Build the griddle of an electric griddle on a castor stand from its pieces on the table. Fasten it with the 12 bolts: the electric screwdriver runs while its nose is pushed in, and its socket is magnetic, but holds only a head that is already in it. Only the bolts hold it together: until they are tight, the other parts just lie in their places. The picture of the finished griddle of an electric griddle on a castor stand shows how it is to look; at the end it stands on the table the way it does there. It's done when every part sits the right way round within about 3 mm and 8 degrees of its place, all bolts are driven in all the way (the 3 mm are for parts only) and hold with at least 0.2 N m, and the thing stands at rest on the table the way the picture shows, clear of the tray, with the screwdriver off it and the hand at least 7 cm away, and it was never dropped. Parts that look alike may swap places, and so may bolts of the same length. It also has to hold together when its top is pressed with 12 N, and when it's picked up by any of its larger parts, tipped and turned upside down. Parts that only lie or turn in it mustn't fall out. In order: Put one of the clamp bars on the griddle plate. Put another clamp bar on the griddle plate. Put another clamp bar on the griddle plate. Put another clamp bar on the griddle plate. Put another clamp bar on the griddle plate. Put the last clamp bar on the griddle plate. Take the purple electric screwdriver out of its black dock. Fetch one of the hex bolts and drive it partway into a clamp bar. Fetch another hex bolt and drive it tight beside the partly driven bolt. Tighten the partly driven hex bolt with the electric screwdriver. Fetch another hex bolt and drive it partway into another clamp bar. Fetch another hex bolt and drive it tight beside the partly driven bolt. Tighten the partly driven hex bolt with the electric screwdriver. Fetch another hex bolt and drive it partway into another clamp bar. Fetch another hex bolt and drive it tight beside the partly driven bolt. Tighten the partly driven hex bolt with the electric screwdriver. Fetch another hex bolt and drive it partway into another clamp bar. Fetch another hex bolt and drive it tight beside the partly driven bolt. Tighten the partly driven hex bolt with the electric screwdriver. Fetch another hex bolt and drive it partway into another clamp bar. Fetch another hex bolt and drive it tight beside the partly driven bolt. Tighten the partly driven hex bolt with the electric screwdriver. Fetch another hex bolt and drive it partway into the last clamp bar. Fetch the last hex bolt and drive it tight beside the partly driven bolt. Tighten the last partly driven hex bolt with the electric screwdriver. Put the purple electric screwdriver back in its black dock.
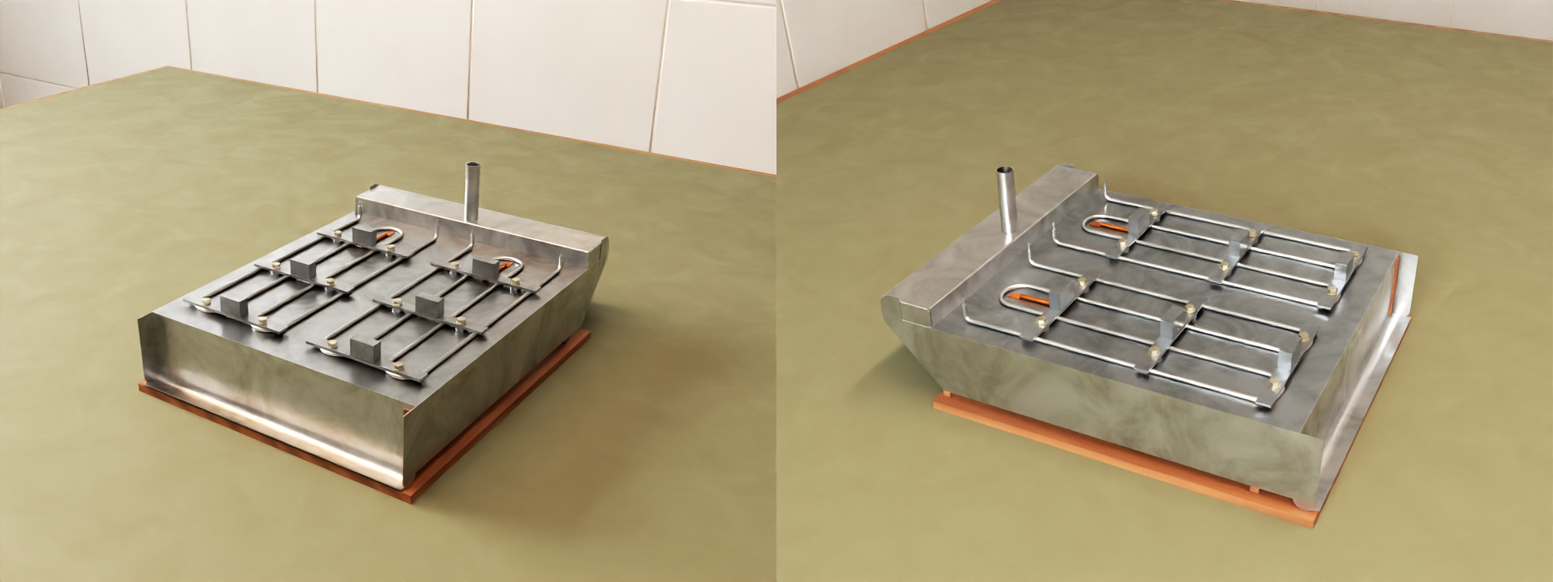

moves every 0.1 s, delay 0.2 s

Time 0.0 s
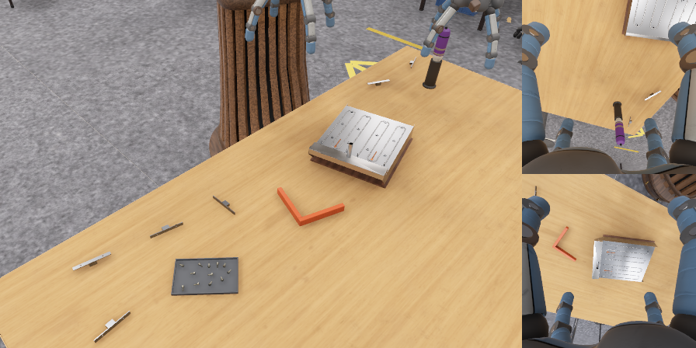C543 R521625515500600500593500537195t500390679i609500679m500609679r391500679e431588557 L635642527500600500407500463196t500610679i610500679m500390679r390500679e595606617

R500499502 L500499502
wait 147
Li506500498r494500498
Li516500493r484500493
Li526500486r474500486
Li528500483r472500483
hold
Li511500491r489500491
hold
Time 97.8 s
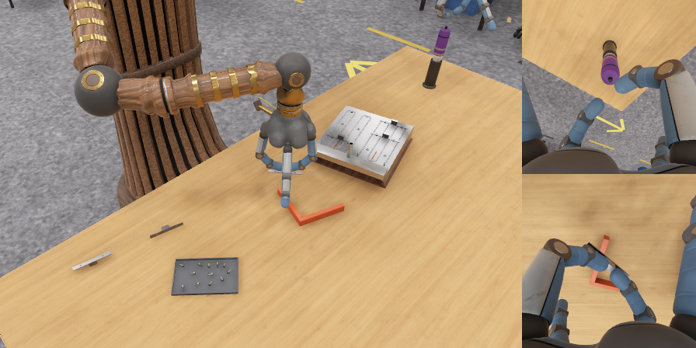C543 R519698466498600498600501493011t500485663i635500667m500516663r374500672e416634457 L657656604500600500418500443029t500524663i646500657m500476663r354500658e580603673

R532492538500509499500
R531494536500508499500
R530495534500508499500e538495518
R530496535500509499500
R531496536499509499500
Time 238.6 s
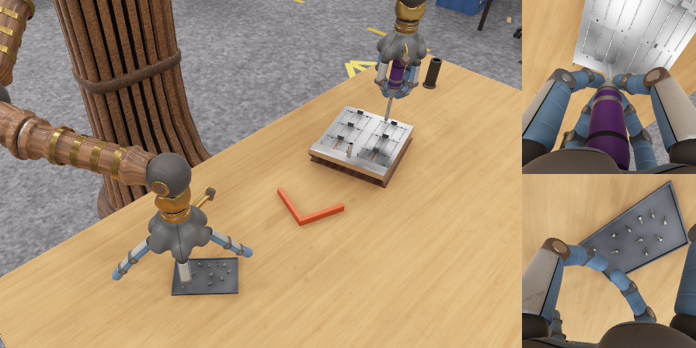C543 R459712398500600500522500402012t500484662i643500660m500516663r355500658e363626434 L597678528500600496418498443022t500521677i522500678m500480677r481500678e562623628

Lt502484491
Lt502484491
L500500501t502484491
L500498501t502483491e502496497
L500495502t502483490
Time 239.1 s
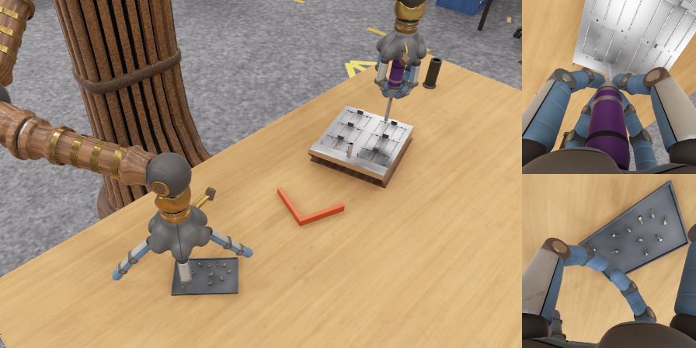C543 R459712398500600500522500402012t500484662i643500660m500516663r355500658e363626434 L597678528500600496418498443022t500521677i522500678m500480677r481500678e562623628

L500492502t502483490
L500488503t502483490i469499479
L499486505t502483490
L498490505t502484490
L499494504t502484490
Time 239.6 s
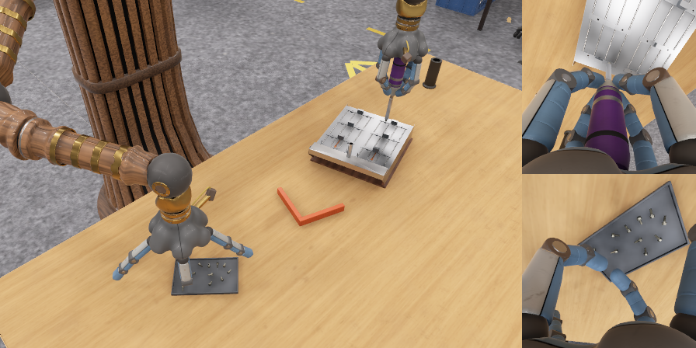C543 R460712398500600500522500402012t500484662i643500660m500516663r355500658e363626434 L598676528500600496418498443022t500521677i522500678m500480677r481500678e563622629

Lt502484490
Lt502484490
Lt502484490
Lt502484490
R499499501 Lt502484490
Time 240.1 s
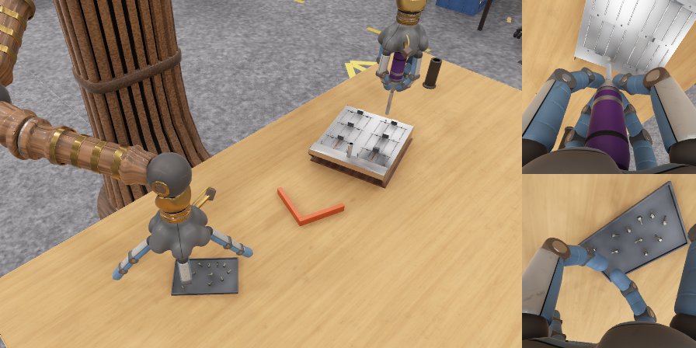C543 R459712398500600500522500402012t500484662i643500660m500516663r355500658e363626435 L597673530500600496418498443022t500521677i522500678m500480677r481500678e563621630

Lt502484490
Lt502484491
Lt502484491r529498481
Lt502484491
Lt502483491
Lt502483491m501527483
Lt502484490i469500479
Lt502484490
Lt502484490
Lt502484490
Lt502484490
Lt502484490
Lt502484490
Lt502484490
Lt502484491
Lt502484491
Lt502484491
Lt502483490
Lt502483490
Lt502483490
Lt502483490
Lt502483490
Lt502483490
Lt502483490
Lt502483490
Lt502483490r529499481
Lt502483491m500527483
Lt502483491
Lt502483490
Lt502484490
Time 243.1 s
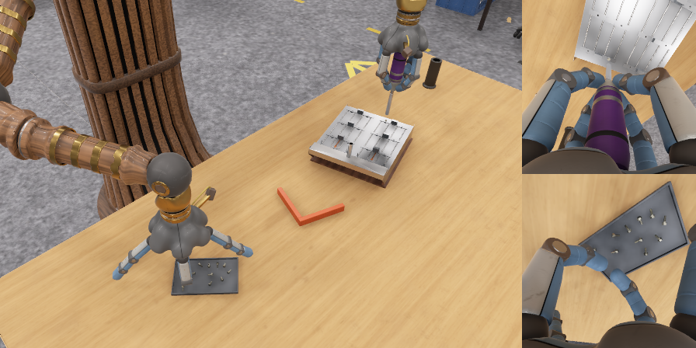C543 R459712398500600500522500402012t500484662i643500660m500516663r355500658e363626435 L597673530500600496418498443022t500521678i522500678m500480677r481500678e563621630

Lt502484490
Lt502484490
Lt502483490
Lt502483490
Lt502483490
Lt502484490
Lt502484490
Lt502483490
Lt502483490
Lt502483490
Lt502483490
Lt502483490
Lt502483490
Lt502483490
Lt502483490
Lt502483490
Lt502483490
Lt502483490
Lt502483490
Lt502483490
Lt502483490
Lt502483490
Lt502483490
Lt502483490
Lt502483490i469499480
Lt502483490
Lt502483490
Lt502483490
Lt502483490
Lt502483490
Lt502483490
Lt502483490
Lt502483490
Lt502483490
Lt502483490
Lt502483490
Lt502483490
Lt502483490i469500480
Lt502483490
Lt502483490
Lt502483490
Lt502483490
Lt502483490
Lt502483490
Lt502483490
Lt502483490
Lt502483490
Lt502483490
Lt502483490
Lt502483490
Lt502483490
Lt502483490
Lt502483490
Lt502483490
Lt502483490
Lt502483490
Lt502483490
Lt502483490
Lt502483490
Lt502483490
Lt502483490
Lt502483490
Lt502483490
Lt502483490
Lt502483490
Lt502483490
Lt502483490
Lt502483490
Lt502483490
Lt502483490
Lt502483490
Lt502483490
Lt502483490
Lt502483490
Lt502483490
Lt502483490
Lt502483490
Lt502483490
Lt502483490
Lt502483490
Lt502483490
Lt502483490
Lt502483490
Lt502483490
Lt502483490
Lt502483490
Lt502483490
Lt502483490
Lt502483490
Lt502483490
Lt502483490
R500501501 Lt502483490
R502504501 Lt502483490
R503508502 Lt502483490
R504512502 Lt502483490
R504512502 Lt502483490
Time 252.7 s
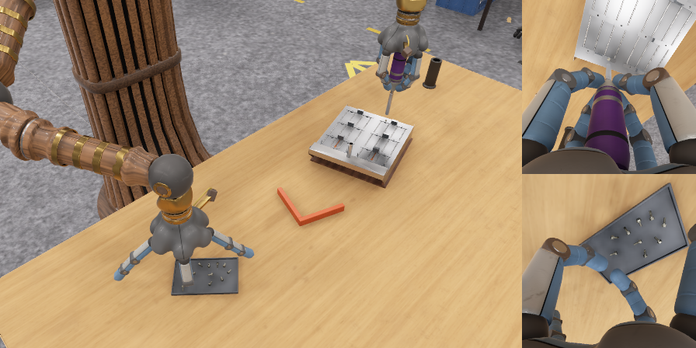C543 R460714398500600500522500402012t500484662i643500660m500516663r355500658e363626435 L597673530500600496418498443022t500521677i522500678m500480677r481500678e563621630

R502510502 Lt502483490
R500507501 Lt502483490
R499504501e505499499 Lt502483490
R499502501 Lt502483490
Lt502483490
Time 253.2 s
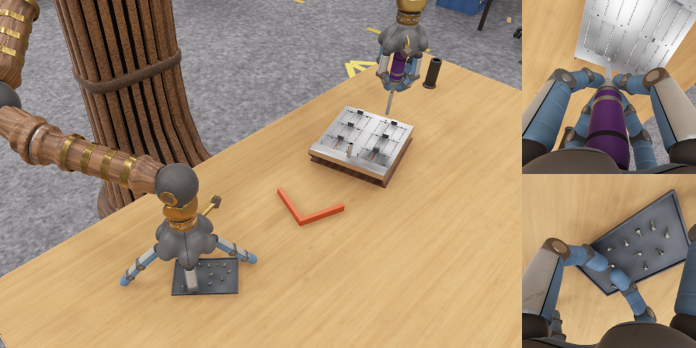C543 R462720399500600500522500402012t500484662i643500660m500516663r355500658e366629436 L597673530500600496418498443022t500521677i522500678m500480677r481500678e563621630

Rm500501500 Lt502483490
Rt500503500i503500497m500497500 Lt502483490
Rt500505500m500495500 Lt502483490
R500496501 Lt502483490
Rt500505500m500495500 Lt502483490
R499501500t500504500m500495500 Lt502483490
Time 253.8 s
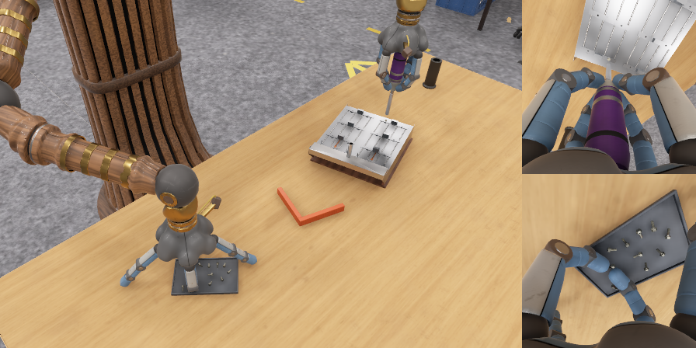C543 R462720399500600500522500402005t500488663i642500661m500512663r355500658e366629436 L597673530500600496418498443022t500521677i522500678m500480677r481500678e563621630

Rt500504500m500495500 Lt502483490
Rt500501499m500498498 Lt502483490
R499497501t500503498i500501500m500496497r504500504 Lt502483490
R499498501t500502499i499500501m500498498r505500505 Lt502483490
R499497500i498500501r507500506 Lt502483490
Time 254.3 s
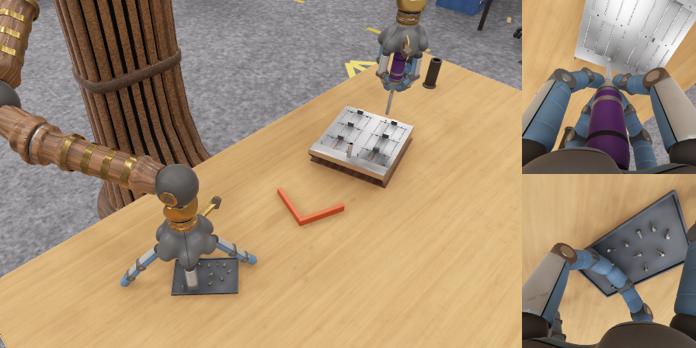C543 R462720399500600500522500402000t500492662i642500661m500507662r355500658e366629436 L597673530500600496418498443022t500521677i522500678m500480677r481500678e563621630

R499494500t500501499i499500501 Lt502483490
R498489500 Lt502483490
R496486500i496500503r503500502 Lt502483490
R495485499i499500501r504500503 Lt502483490
R495488499r504500503 Lt502483490
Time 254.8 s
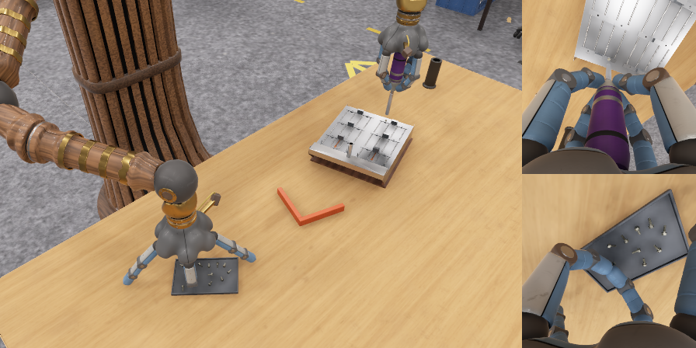C543 R462717398500600500522500402000t500492662i640500663m500507662r362500664e365628435 L597673530500600496418498443022t500521677i522500678m500480677r481500678e563621630

R495492500i499500500 Lt502483490
R497496500i499500500 Lt502483490
Lt502483490
R499499501i497500502 Lt502483490
Ri496500503 Lt502483490
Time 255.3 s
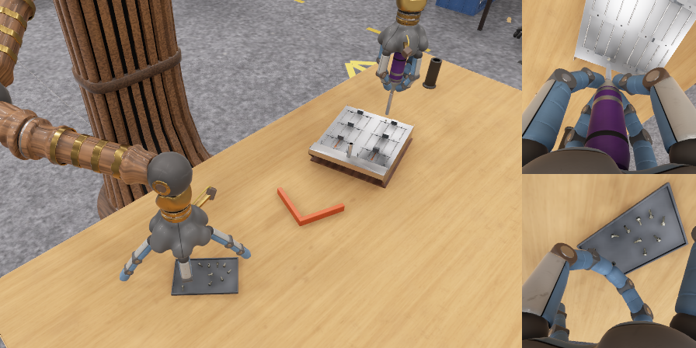C543 R460712398500600500522500402000t500492662i637500665m500507662r366500668e363626435 L597673530500600496418498443022t500521677i522500678m500480677r481500678e563621630

Lt502483490
Lt502483490
R500499501500498500500 Lt502483490
R501500503500494500500 Lt502483489
R502501505500488500500e506495497 Lt502483489
R505501508500480500500 Lt502483490
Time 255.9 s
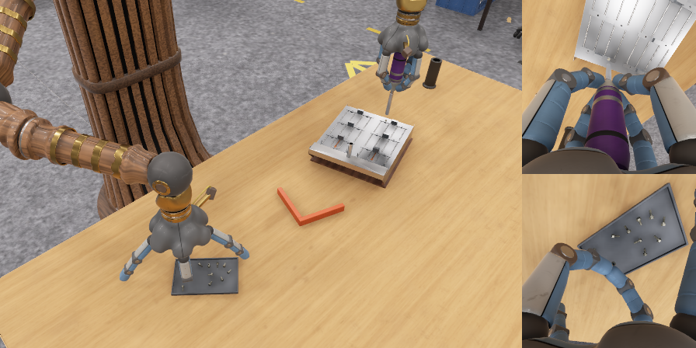C543 R460712398500600500523500403000t500492662i633500667m500507662r367500668e363626435 L597673530500600496418498443022t500521677i522500678m500480677r481500678e563621630

R507500510500471500500 Lt502483490
R509501513500464499500e509491495 Lt502483490
R509503515500461499500 Lt502483490
R509503514500461500500 Lt502483490
R508502513500463500500e512491496 Lt502483490
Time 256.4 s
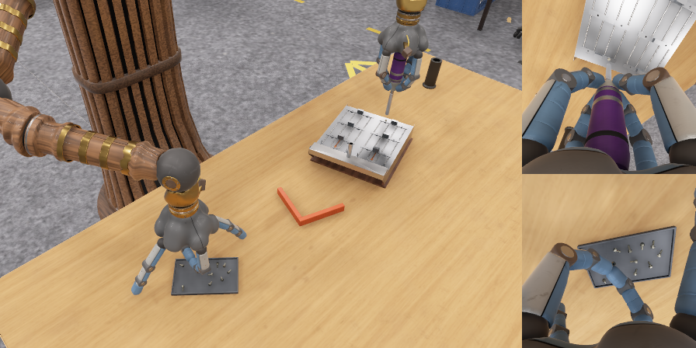C543 R463713403500600500563500422000t500492662i633500667m500507662r367500668e365623433 L597673530500600496418498443022t500521677i522500678m500480677r481500678e563621630

R508502513500464500500 Lt501483490
R508503513500466500500 Lt501483490
R506506511500472500500 Lt501483490
R505509508500479499500e510499499 Lt501483490
R502510504500488499500 Lt501483490m501526483
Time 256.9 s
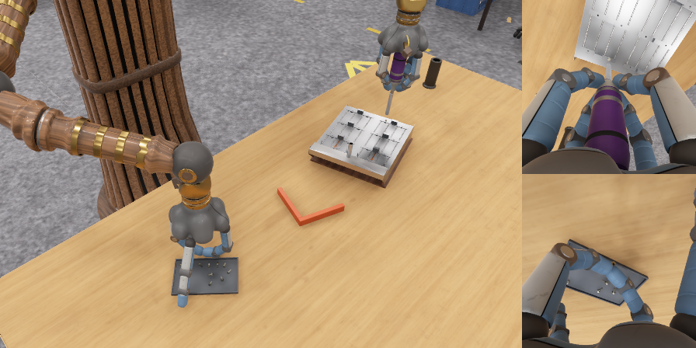C543 R469715410499600500598501482000t500492662i633500667m500507662r367500668e369618431 L597673530500600496418498443022t500521677i522500678m500480677r481500678e563621630

R500508502 Lt501483490
R499505501 Lt501483490
R499502501500500500500 Lt501483490
Lt502483490
Lt502483490
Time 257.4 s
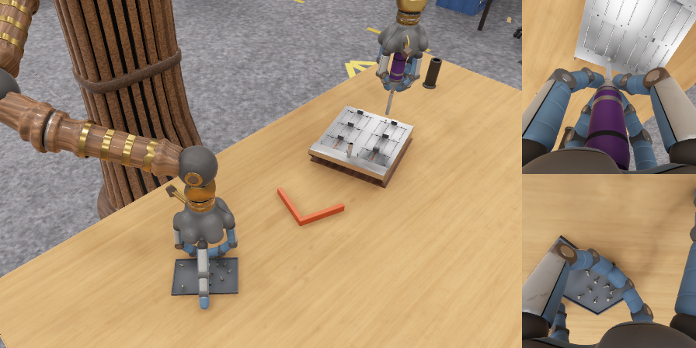C543 R470720412500600500600500503000t500492662i633500667m500507662r366500667e371619431 L597673530500600496418498443022t500521677i522500678m500480677r481500678e563621630

Lt502483490
Lt502483490
Lt502483490
Rt500501500m500499500 Lt502483490
Rt500499500m500501500 Lt502483490
Lt502483490
Rt500498500m500502500 Lt502483490
Rt500497500m500503500 Lt502483490
Rt500496500m500504500 Lt502483490
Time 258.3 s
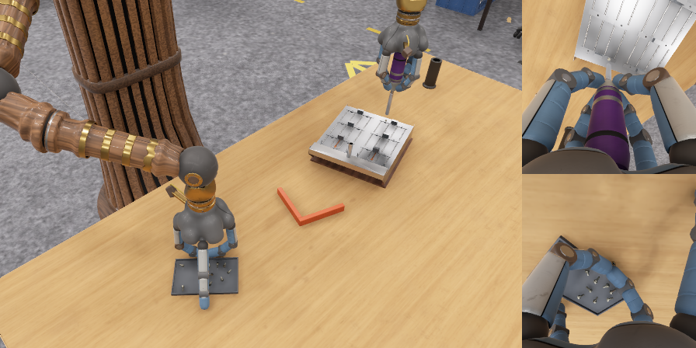C543 R470720412500600500600500503000t500492662i633500667m500508662r366500667e372619431 L597673530500600496418498443022t500521677i522500678m500480677r481500678e563621630

Rt500494500i506500496m500507500r495500496 Lt502483490
Ri507500495r490500492 Lt502483490
Ri508500494r488500490 Lt502483490
Ri508500493r492500493 Lt502483490m500526483
Rt500499500i506500495r496500497 Lt502483490
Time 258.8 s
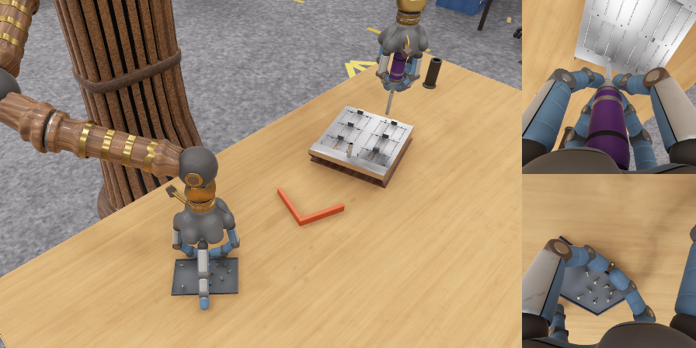C543 R470720412500600500600500503010t500485663i638500664m500514662r362500664e372619431 L597673530500600496418498443022t500521677i522500678m500480677r481500678e563621630

Lt502483490
Lt502483490
Lt502483490
R499496500 Lt502483490
R499492500 Lt502483490
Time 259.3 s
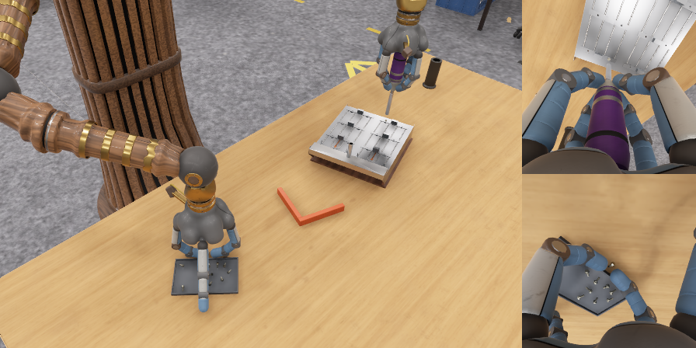C543 R470720412500600500600500503013t500484663i646500658m500516662r354500657e371619431 L597673530500600496418498443022t500521677i522500678m500480677r481500678e563621630

R499488499 Lt502483490
R499485498 Lt502483490
R499486497 Lt502483490
R499490497 Lt502483490
Lt502483490
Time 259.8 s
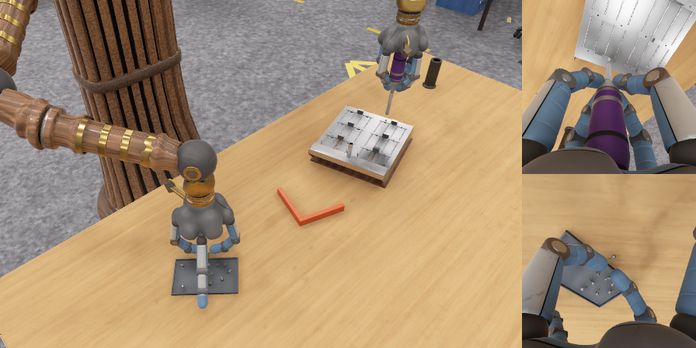C543 R470715411500600500600500503013t500484663i646500658m500516662r354500658e371617430 L597673530500600496418498443022t500521677i522500678m500480677r481500678e563621630

R500498500 Lt502483490
Lt502483490
Lt502483490
Lt502483490
Lt502483490
Lt502483490
Lt502483490
Lt502483490
Lt502483490
Lt502483490
Lt502483490
Lt502483490
Lt502483490
Lt502483490
Lt502483490
Lt502483490
Lt502483490
Lt502483490
Lt502483490
Lt502483490
Lt502483490e504493499
Lt502483490e507483502
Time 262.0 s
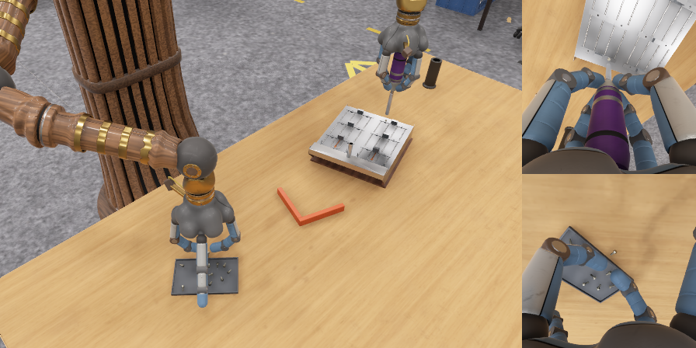C543 R470713410500600500600500503013t500484663i646500658m500516662r354500658e371616430 L597673530500600496418498443022t500521677i522500678m500480677r481500678e563621630

Lt502483490e509475503
Lt502483490e510472503
Lt502483490e510472502
Lt502483490e509472501
Lt502483490e508472500
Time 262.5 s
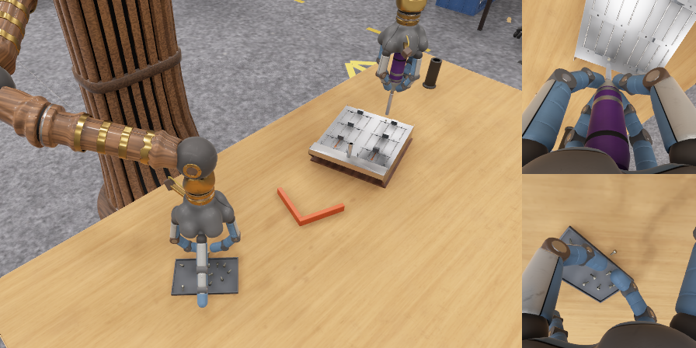C543 R470713410500600500600500503013t500484663i646500658m500516662r354500658e371616430 L597673530500600496418498443022t500521677i522500678m500480677r481500678e566612632

Lt502483490e507472499
Lt502483490e506471498
Lt502483490e506471496
Lt502483490e504480496
Lt502483490
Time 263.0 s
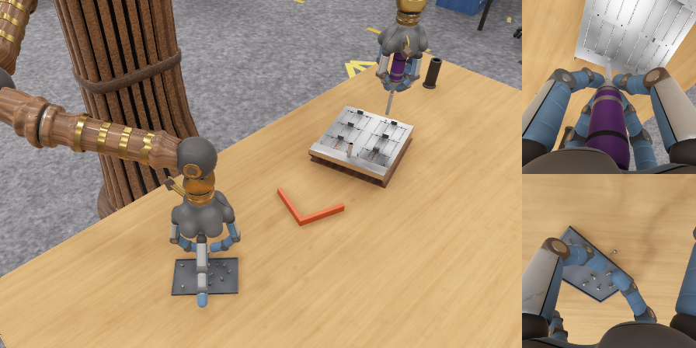C543 R470713410500600500600500503013t500484663i646500658m500516662r354500658e371616430 L597673530500600496418498443022t500521677i522500678m500480677r481500678e570596633

Lt502483490
Lt502483490
Lt502483490
Lt502483490
Lt502483490
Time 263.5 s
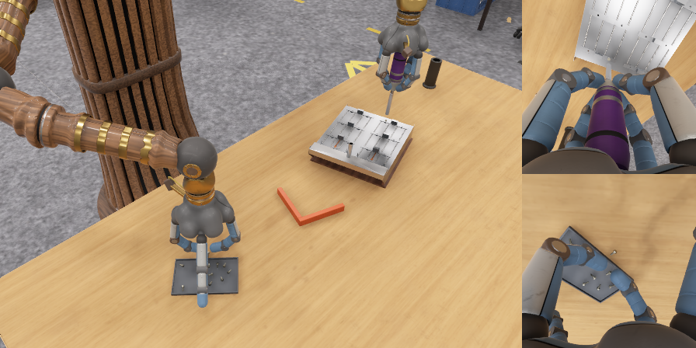C543 R470713410500600500600500503013t500484663i646500658m500516662r354500658e371616430 L597673530500600496418498443022t500521677i522500678m500480677r481500678e571590633

Lt502483490
Lt502483490
Lt501483490
Lt501483490
Lt501483490
R498499499500497500500 L498496500t501483490
R496498498500492500500 L497493499499500500500t501483490
R494497495500483500500e502492497 L491490495498499500500t501483490
R492496493500474500500 L483490490496499500500t501483490
R489495491500468500500 L473491483494499500500t501483490e500504499
R488495489500464500500e498487496 L465493478492499500500t501483490
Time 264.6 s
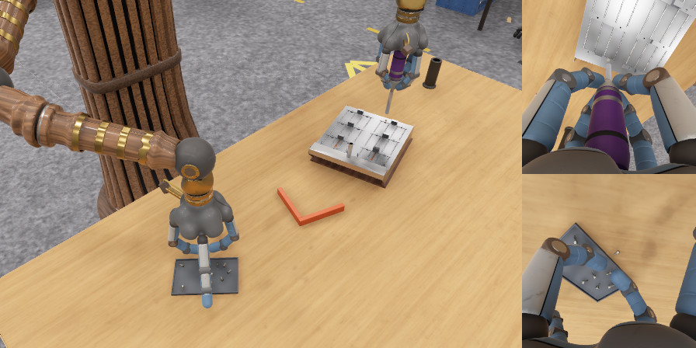C543 R469713409500600500599500517013t500484663i646500658m500516662r354500658e370614429 L596671528500600495418497443022t500521677i522500678m500480677r481500678e571590634

R488494488500462500500 L461494476490499500500t501483490i469501479
R488494488500462500500 L460496476489498500500t501483490
R489496490500463500500e499490497 L459498476489498500500t501483490e497518498
R490495489500464500500 L458498474489499500500t501483490m500526484
R489495488500465500500 L458499474490499500500t501483490e497519493
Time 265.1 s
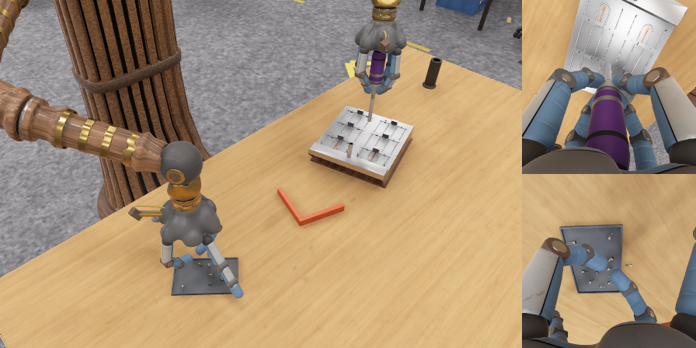C543 R463710403499600500566500575013t500484663i646500658m500516662r354500658e367608427 L578669516500598479420488442022t500521677i522500678m500480677r481500678e570595635

R489496489500464500500 L458500475490499500500t501483490
R488494488500462500500 L458502476489499501500t501483490e496523491
R488494488500462500500e498490497 L459505476489498501500t501483490
R488495489500464500500 L460506476489498500500t501483490
R490495490500466500500 L459507476489499500500t501483490e490531487
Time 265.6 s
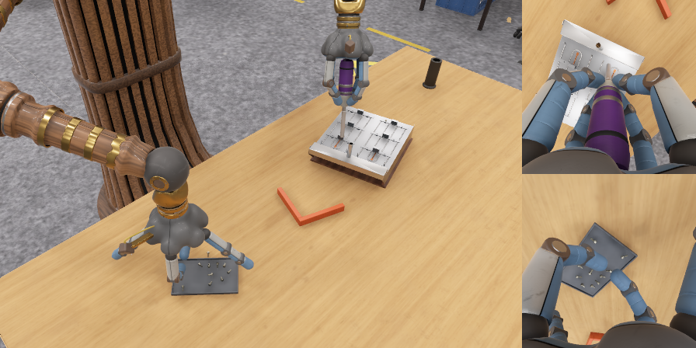C543 R458708397499600500501500600013t500484663i646500658m500516662r354500658e364602425 L555670501501592461421477443022t500521677i522500678m500480677r481500678e568606633

R492497493500473500500 L459508476490499501500t501483490
R495497495500482500500 L460508476490499501500t501483490e487533485
R497498498500490500500 L459511475489499500500t501483490e484536484
L457513474488499500500t501483490e480540483
L456514473488499500500t501483490
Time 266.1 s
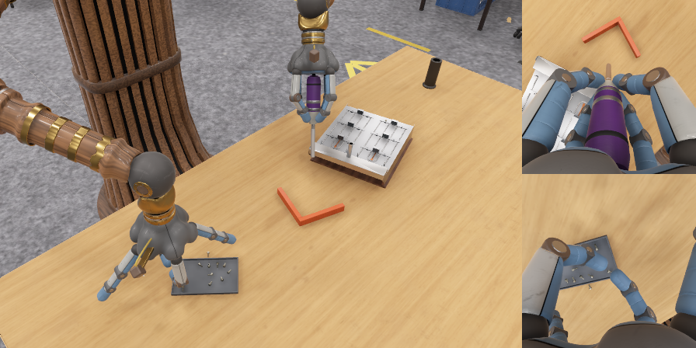C543 R453707392499600500447499585013t500484663i646500658m500516662r354500658e361598425 L533674487501583444423465446022t500521677i522500678m500480677r481500678e563622626

L457513473489499500500t501483490e474541481
L458514474490499501500t501483490i469500479e473538481
L459515475489499501500t501483490e469539484
L460517477489499500500t501483490
L461517478490499500500t501483490e463537488
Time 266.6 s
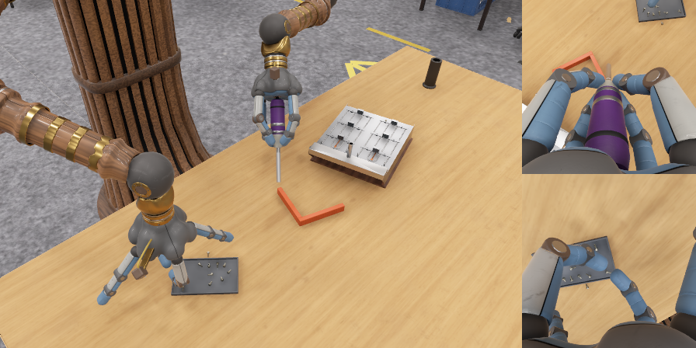C543 R453706391499600500445499583013t500484663i646500658m500516662r354500658e361598425 L510681471502570429425454453022t500521677i522500678m500480677r481500678e550644616

L462518479490499500500t501483490e462533489
R500499501 L464519479490499500500t501483490
L465520480491499501500t501483490e459530492
L466519480491499501500t501483490
L468520480491499500500t501483490e458525493
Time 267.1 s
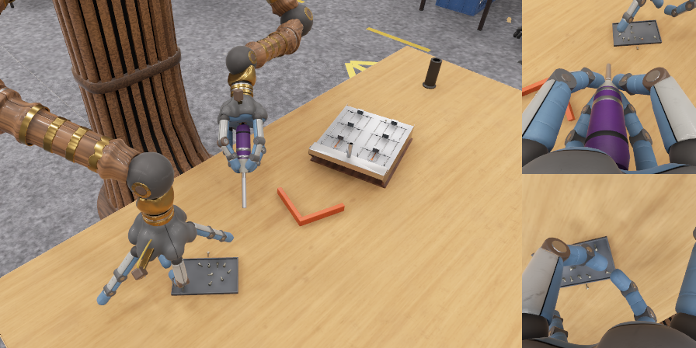C543 R453707391499600500445499583013t500484663i646500658m500516662r354500658e361598425 L489691457503556417426445461022t500521677i522500678m500480677r481500678e529664611

L469521482491499500500t501483490
L475520486493500500500t501483490
L482517491495500500500t501483490e461517501
L492513496t501483490e466514503
L497508500499500500500t501483490e478509503
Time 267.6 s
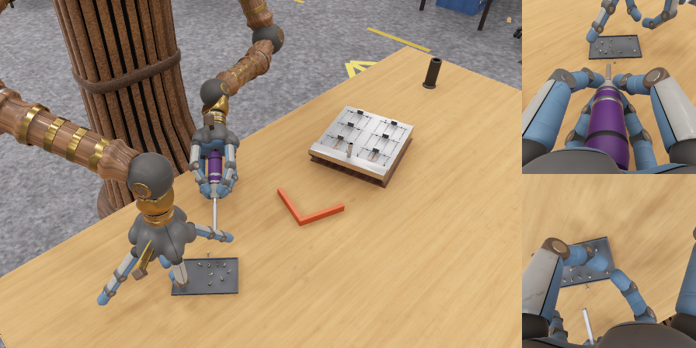C543 R453707391499600500445499583013t500484663i646500658m500516662r354500658e362598425 L472701446503542409428439469022t500521677i522500678m500480677r481500678e506677608

L500503501t501483490
Lt501483490
Lt501483490i469500480
L500499502t501483490
Lt501483491
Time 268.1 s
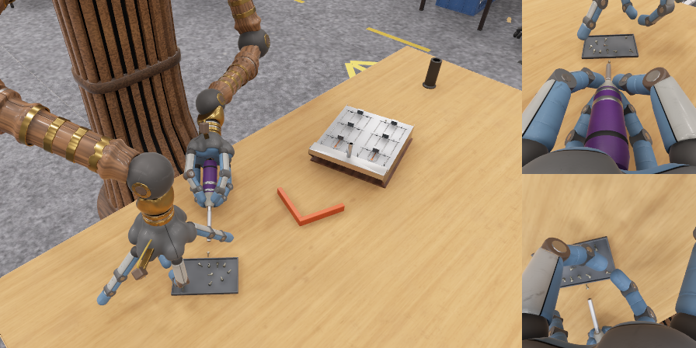C543 R453707391499600500445499583013t500484663i646500658m500516662r354500658e362598425 L469705444503540408428438470022t500521677i522500678m500480677r481500678e496682609

Lt501483491
Lt501483490
Lt501484490
Lt501484490m501527483r529500481
Lt501484490
Lt501484490
Lt501484490
Lt501484490
Lt501483490
Lt501483490
Lt501483490
Lt501484490
Lt501484490
Lt501483490
Lt501483490r529499481
Lt501483490
L500499501500499501500t501484490
L499500500500498503500t501484490e483505500
L497500498500496506500t501484490
L496501496500493509500t501484490e456510498
L497502495500493509500t501484490e450510497
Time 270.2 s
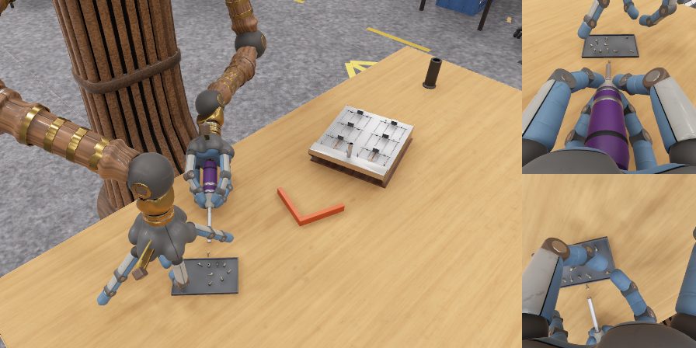C543 R453707391499600500445499583013t500484663i646500658m500516662r354500658e362598425 L469706444504540408431435469022t500521677i522500678m500480677r481500678e493683610

L497502496500495507500t501484490
L499501497500497504500t501484490e471503496
L500501498t501484490
L500501499t501484490e480501497
L500500500t501484490
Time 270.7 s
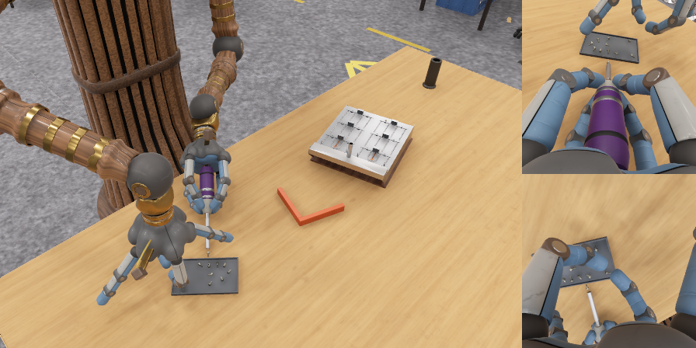C543 R453707391499600500445499583013t500484663i646500658m500516662r354500658e362598425 L468708440507541409442427463022t500521677i522500678m500480677r481500678e474686609

L499499500t501484490
L499499499t501484490
L500499499500499500500t501484490
L500499500t501484490
L499499501t501484491
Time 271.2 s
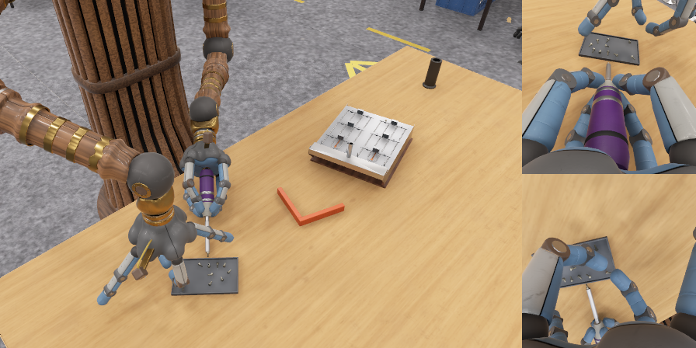C543 R453707391499600500445499583013t500484663i646500658m500516662r354500658e362598425 L468708438507540409442427463022t500521677i522500678m500480677r481500678e465687607

L499499501t501484491
L500498501t501484490
L500498501t501483490
L500498501t501483490
L500498501t501484490
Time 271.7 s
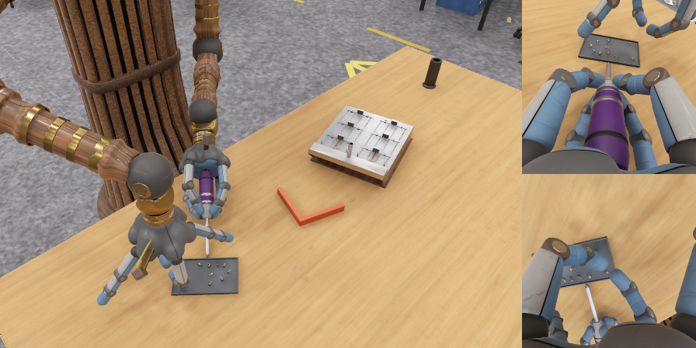C543 R453707391499600500445499583013t500484663i646500658m500516662r354500658e362598425 L468708437507540409442427463022t500521677i522500678m500480677r481500678e456686605

L499499501t501484490
L500499501t501484490r529500481
L500499501500502497500t501484491
L500499501501504492500t501484491
L500500502501503493500t501484491
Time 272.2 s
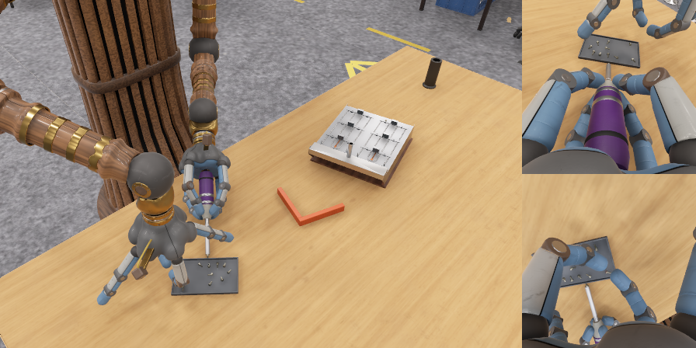C543 R453707391499600500445499583013t500484663i646500658m500516662r354500658e362598425 L468708436507541409442428463022t500521677i522500678m500480677r481500678e453686604

L500500502500499502500t501484490
L500499502499495511500t501483490
L500499502499493514500t501483490
L499500502499495509500t501484490e492499497
L499500502500501498500t501484490
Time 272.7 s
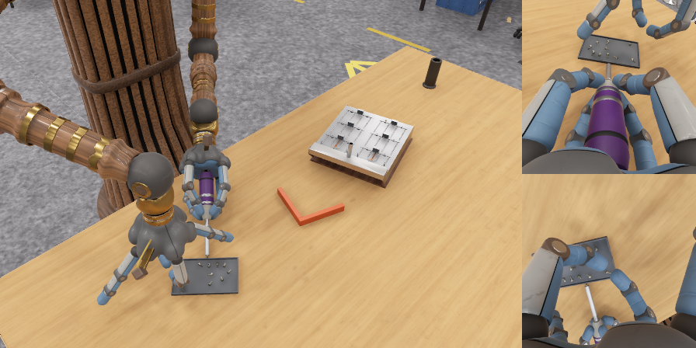C543 R453707391499600500445499583013t500484663i646500658m500516662r354500658e362598425 L468708436507540409445426463021t500521677i522500678m500480677r481500678e452686604

L500500502501504492500t501484490
L500500502501503494500t501484491
Lt501484491
Lt501484491
Lt501484490
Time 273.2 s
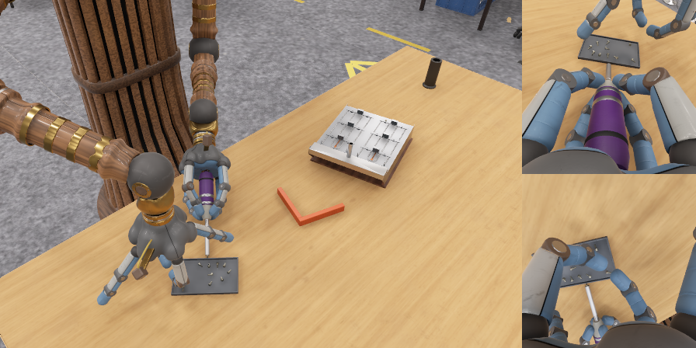C543 R453707391499600500445499583013t500484663i646500658m500516662r354500658e362598425 L468708436507540409442427463021t500521677i522500678m500480677r481500678e453686604

Lt501484490
Lt501484490
Lt501484491
Lt501484491
L499498503t501484491
L499497505t501484491
L500495507t501484490
L501493508t501484490
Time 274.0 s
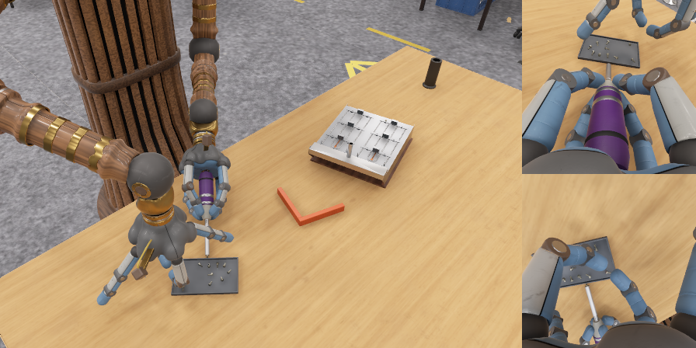C543 R453707391499600500445499583013t500484663i646500658m500516662r354500658e362598425 L468708436507540409442427463022t500521677i522500678m500480677r481500678e453686604

L499492509t501484490
L499494512t501484490e536501508
L500496514t501484490
L501498513t501484490
L498497509t501484491
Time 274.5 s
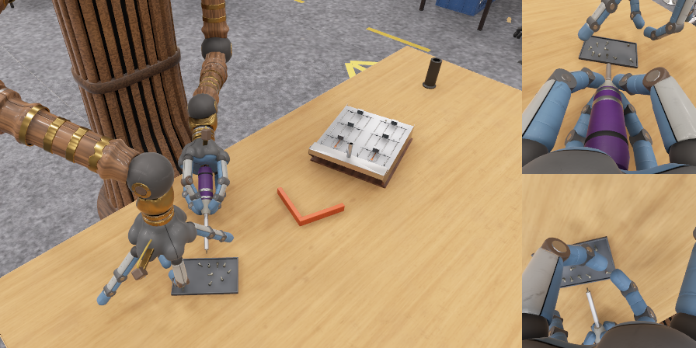C543 R453707391499600500445499583013t500484663i646500658m500516662r354500658e362598425 L467705439507540409442427463022t500521677i522500678m500480677r481500678e466687607

L499497506t501484490e501500502
L499498504t501484490
Lt501484490
L500499502t501484490
Lt501484491
